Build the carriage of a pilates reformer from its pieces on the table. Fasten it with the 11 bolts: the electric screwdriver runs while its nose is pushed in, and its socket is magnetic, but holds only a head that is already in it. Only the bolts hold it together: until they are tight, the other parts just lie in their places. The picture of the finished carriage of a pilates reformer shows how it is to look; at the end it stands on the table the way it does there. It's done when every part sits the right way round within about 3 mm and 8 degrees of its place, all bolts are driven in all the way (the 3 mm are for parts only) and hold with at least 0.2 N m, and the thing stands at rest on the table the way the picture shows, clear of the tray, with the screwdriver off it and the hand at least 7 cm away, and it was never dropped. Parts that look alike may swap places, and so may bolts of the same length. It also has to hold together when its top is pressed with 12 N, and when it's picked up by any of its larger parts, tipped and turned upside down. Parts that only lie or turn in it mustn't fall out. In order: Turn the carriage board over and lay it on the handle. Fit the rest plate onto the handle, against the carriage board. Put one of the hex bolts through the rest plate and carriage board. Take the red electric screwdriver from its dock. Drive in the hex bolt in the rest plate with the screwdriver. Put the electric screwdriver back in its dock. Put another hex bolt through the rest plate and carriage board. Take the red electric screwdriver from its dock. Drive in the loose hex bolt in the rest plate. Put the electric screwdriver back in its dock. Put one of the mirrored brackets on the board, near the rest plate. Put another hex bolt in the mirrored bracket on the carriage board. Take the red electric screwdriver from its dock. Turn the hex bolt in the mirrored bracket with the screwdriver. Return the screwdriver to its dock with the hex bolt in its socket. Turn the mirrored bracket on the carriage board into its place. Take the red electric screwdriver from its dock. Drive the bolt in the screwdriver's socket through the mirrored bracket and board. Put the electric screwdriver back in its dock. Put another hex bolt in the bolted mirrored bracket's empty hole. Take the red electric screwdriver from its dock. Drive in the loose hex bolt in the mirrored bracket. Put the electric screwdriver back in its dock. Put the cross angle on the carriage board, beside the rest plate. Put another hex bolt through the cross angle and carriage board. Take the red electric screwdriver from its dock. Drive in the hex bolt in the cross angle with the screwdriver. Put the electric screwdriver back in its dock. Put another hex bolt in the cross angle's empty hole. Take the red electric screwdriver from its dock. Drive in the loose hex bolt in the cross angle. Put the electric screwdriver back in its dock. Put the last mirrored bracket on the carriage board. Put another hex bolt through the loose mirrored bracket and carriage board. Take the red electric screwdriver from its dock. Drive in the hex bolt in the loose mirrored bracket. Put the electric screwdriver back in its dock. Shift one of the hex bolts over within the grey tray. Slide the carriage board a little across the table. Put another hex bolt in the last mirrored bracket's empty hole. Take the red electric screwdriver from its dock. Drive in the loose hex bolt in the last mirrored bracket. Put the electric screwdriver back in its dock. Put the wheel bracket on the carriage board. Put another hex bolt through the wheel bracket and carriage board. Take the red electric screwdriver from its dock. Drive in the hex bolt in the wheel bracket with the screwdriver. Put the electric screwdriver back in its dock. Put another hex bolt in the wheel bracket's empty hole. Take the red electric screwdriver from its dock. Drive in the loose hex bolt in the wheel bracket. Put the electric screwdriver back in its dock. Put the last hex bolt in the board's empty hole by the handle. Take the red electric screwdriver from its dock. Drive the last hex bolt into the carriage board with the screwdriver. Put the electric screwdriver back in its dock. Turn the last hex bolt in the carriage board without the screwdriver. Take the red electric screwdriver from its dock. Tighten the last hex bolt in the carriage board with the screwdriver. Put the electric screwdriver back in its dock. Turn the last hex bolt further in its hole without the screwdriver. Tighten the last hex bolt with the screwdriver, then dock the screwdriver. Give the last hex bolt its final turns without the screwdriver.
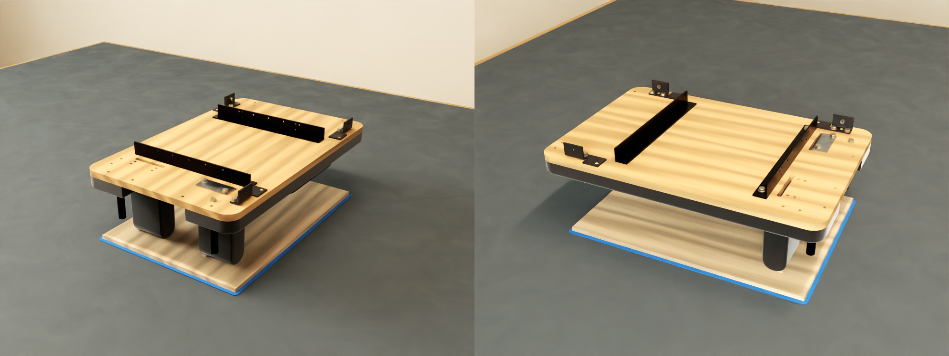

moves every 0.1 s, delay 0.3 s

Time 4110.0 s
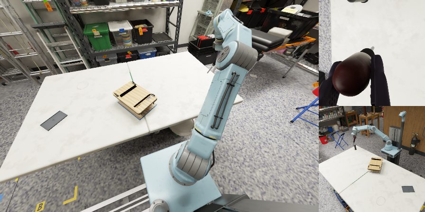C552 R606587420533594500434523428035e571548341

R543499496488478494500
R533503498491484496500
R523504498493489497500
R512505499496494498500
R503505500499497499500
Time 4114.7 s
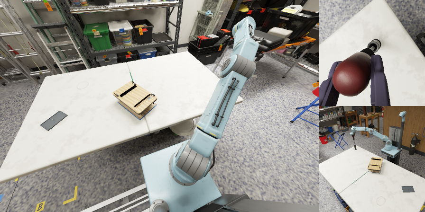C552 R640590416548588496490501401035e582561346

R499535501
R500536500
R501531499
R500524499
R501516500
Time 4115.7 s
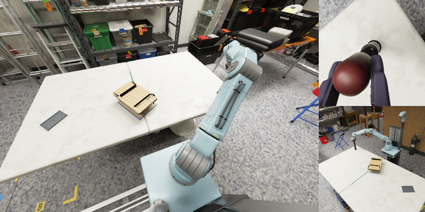C552 R641618417548588496490501401035e588563343

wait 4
R500500499
R500502499
R500503499
R500503499
R500502499
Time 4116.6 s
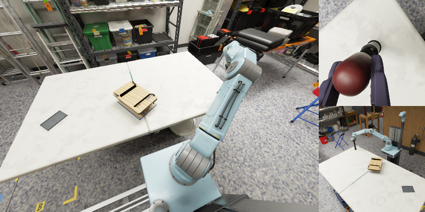C552 R641619417548588495489500401035e588564344

R500501500
R499501500
hold
hold
R500500500
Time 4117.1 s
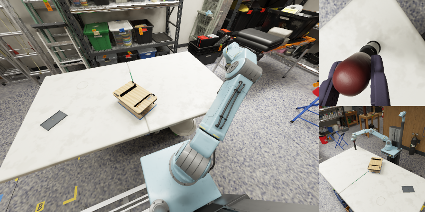C552 R641620416548588495489501401035e588564343

hold
R500500499
R500500499
R500500499
R500501499500500500500
R500499500
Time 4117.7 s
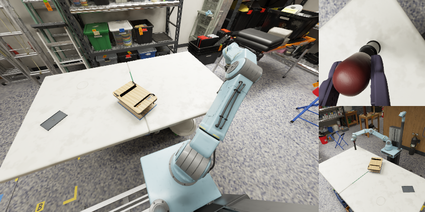C552 R641621416548588495489501401035e588564343

hold
hold
hold
hold
hold
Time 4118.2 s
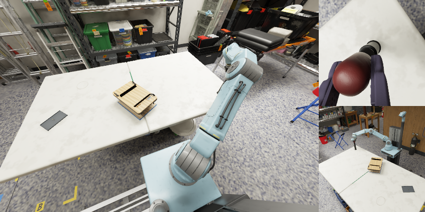C552 R641621416548588496489501401035e588564343

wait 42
R500500499500500500514
R500500499500500500512
hold
hold
hold
R500500498
R500499497
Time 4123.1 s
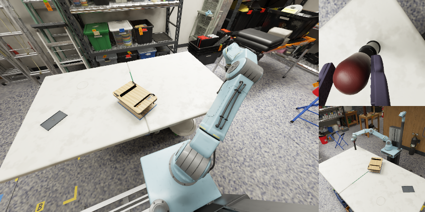C552 R641621416548588496489501401047e588563343

R500498497
R500495499
R500490500
R499484500
R499479499
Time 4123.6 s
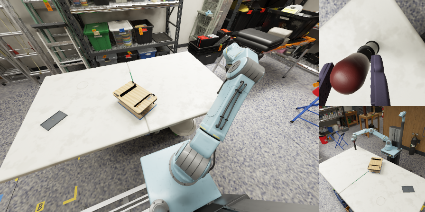C552 R641620415548588496489501401047e588562342

R500475500
R500473500
R499476500
R497481500
R489489500499500499464
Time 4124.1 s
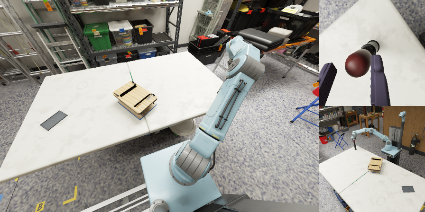C552 R640609415548588496489501401047e586560342

R477497500499501498500
R465503501499501496500
R456507501499501496500e482482496
R450508501499501496500
R447508500499502495500
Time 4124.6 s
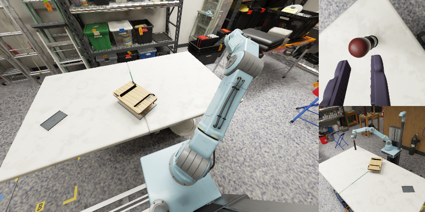C552 R633603415549587495488500401021e582556341

R444507501499502495500
R446506501499501496500
R446507500499501496500e475494504
R446507500499501496500
R447507500499501496500
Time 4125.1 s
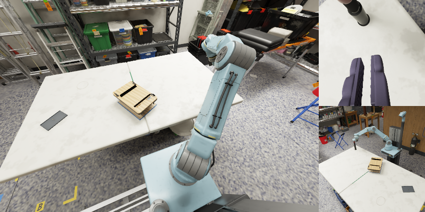C552 R605607416557582492486500401011e569547341

R446506500499502495500
R446506500499502495500
R447506499499501495500e473505510
R447506499499501496500
R448506501499501496500
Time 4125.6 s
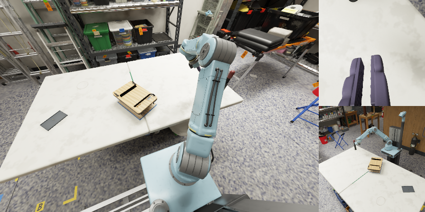C552 R575611416563577489483500401011e553545344

R447507501499501495500
R447509500499501495500
R447508500499502495500
R446507500499502495500e464518511
R448506500499501496500
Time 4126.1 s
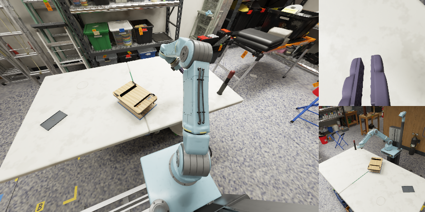C552 R546614416570571487482500402011e537548350

R449507499499501496500
R447507498499501495500
R447507498499501495500
R450506498499501496500
R453507499500501496500
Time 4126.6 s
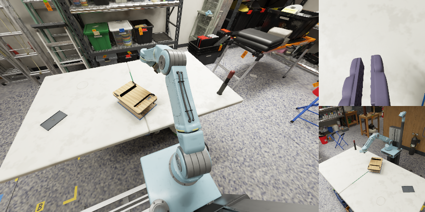C552 R517618416575564483479500402011e516558355

R462506499500501496500
R472504500499500497500
R483502501
R492501501
hold
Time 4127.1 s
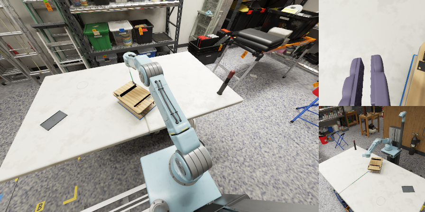C552 R492621415579558482477500403011e493573356

hold
hold
R500500500
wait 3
B500503500
B500508500
B500513500
B500519500
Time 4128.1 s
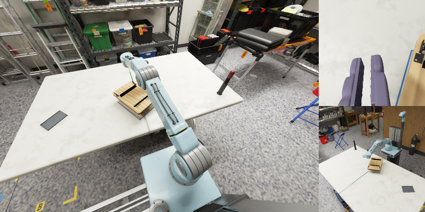C552 R489622416580557482477500403011e488578356

B500525500
B500530500
B500534500
B500539499
B500544499
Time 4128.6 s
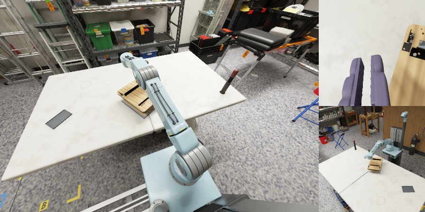C552 R489622416580557482477500403011e490578356

B500548500
B499552500
B499555499
B500560499
B500562500
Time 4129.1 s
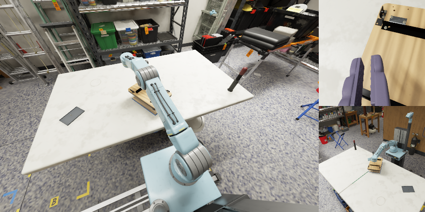C552 R489622416580557482477500403011e491578357

B500565500
B499567499
B499570499
B500570500
B499570500
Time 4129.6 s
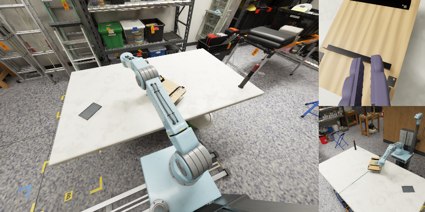C552 R489622416580557482478500403011e491578357

B499571499
B500570499
B499571499
B499570500
B500569500
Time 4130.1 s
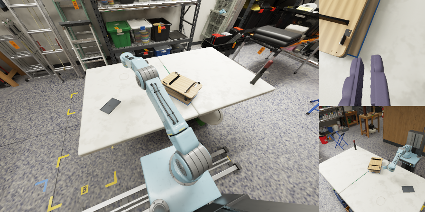C552 R489622416580557482478500403011e491578357

B499566499
B499565499
B500562500
B499559500
B499555499
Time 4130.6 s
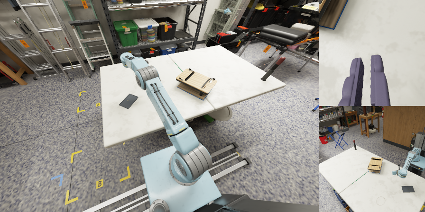C552 R489622416580557482477500403011e491578357

B500552499
B499548499
B499544500
B500539500
B499535500
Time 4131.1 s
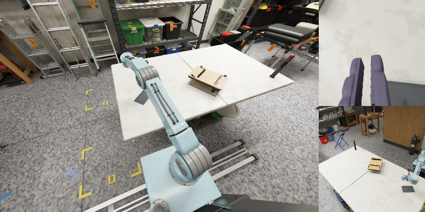C552 R489622416580557482478500403011e491578356

B499530500
B500525500
B500520500
B500514500
B500508500
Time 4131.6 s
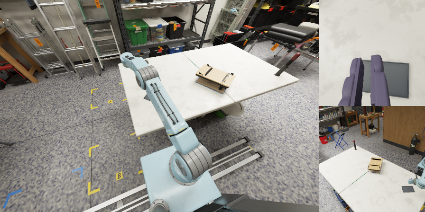C552 R489621416580557482478500403011e489578356

hold
hold
hold
hold
hold
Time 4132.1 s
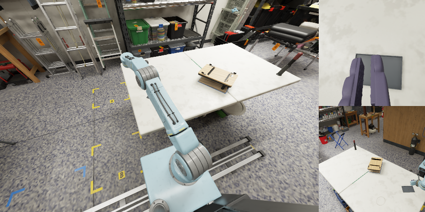C552 R489622416580557482478500403011e488578356

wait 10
R500503500
R500508501
R501516502
R501524501
R502531500
